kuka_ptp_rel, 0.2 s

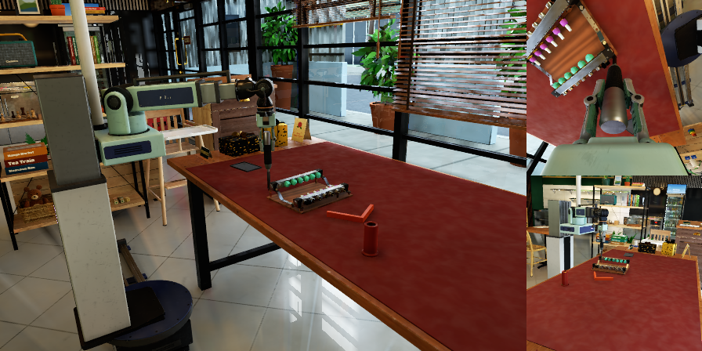R joints 36 93 45 45 0 -92 -98, 497 -322 213, 1 -1 -100, -89 46 -1, 29. Torso joints 685. Base. Camera -264 -1641 593, 46 83 -31, 87 -50 -4

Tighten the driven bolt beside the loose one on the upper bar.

PTP_REL {A1 0.00, A2 -0.13, A3 -0.1, A4 -0.1, A5 0.00, A6 0.13, A7 0.01}
GRIP(1.4)
